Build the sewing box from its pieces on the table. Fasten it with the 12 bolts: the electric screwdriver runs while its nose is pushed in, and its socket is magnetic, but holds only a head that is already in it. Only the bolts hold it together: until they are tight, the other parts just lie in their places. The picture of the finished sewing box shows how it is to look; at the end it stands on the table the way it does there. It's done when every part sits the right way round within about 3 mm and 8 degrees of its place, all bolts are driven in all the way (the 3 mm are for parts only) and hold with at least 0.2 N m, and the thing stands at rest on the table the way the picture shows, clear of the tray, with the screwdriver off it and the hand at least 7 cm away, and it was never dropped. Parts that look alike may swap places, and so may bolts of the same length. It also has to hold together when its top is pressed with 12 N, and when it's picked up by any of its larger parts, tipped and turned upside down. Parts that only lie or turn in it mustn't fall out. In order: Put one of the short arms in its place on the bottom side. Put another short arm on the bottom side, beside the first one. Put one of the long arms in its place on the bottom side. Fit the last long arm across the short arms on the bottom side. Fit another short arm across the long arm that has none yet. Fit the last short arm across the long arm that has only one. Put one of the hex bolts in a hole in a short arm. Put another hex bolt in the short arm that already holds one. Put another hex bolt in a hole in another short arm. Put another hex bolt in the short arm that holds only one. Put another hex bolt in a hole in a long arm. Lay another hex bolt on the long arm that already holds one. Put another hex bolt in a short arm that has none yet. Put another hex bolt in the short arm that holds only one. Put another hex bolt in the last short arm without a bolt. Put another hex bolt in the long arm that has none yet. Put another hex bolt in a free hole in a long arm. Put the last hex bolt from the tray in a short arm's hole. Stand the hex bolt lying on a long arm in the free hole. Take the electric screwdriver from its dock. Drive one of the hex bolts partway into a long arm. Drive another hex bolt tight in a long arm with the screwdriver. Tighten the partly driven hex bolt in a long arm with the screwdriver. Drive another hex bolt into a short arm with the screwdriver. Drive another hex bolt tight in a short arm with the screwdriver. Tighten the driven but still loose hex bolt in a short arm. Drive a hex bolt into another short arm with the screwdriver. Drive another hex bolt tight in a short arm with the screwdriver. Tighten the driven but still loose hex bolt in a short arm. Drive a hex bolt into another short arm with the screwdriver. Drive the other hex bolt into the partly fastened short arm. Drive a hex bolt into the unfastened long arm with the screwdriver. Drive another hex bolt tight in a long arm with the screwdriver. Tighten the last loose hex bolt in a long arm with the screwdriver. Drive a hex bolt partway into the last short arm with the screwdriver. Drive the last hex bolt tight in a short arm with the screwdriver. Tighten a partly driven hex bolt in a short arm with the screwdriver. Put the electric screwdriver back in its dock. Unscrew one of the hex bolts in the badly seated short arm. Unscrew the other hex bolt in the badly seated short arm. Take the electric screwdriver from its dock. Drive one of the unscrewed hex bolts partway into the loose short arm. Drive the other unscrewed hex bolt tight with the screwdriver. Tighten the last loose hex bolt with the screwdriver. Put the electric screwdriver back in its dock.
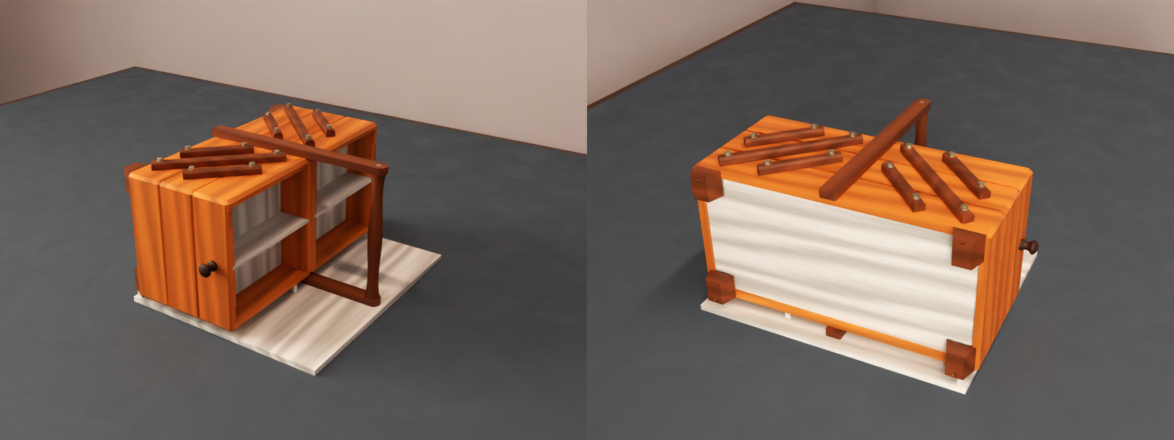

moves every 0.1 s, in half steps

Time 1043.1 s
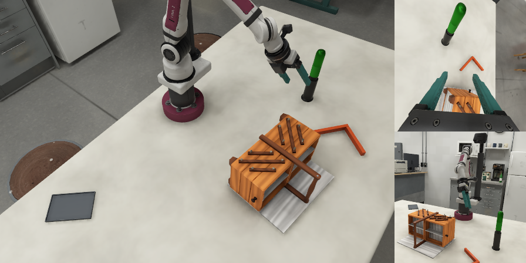C551 R574672439552585508573461444062

R523488552467456506500
R520488555466454505500
R515488555467454502500
R516490553467456502500
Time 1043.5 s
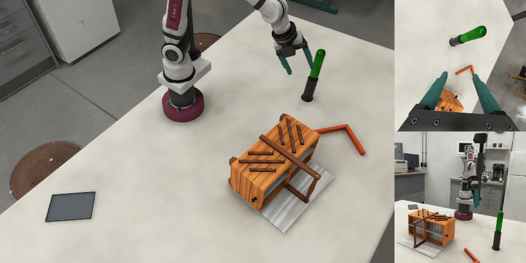C551 R578669451547588501587454482062

R517492552467456502500
R516492553466456500500
R516490553466456500500
R519490553464456499500
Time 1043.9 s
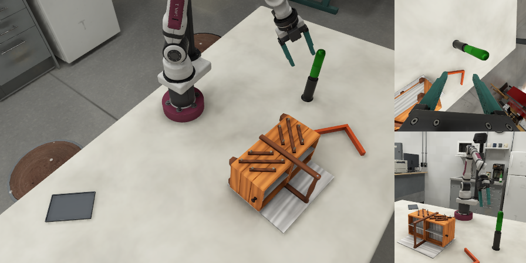C551 R582667462547588493587456523062

R520494552464458499500
R524498550464458499500
R527500547463458497500
R528504542463460497500
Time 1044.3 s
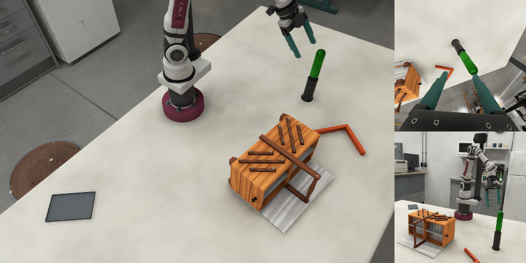C551 R587667473552584484573467560062

R527508537462462498500
R529516526460464499500
R530524518460468499500
R528528512467474499500
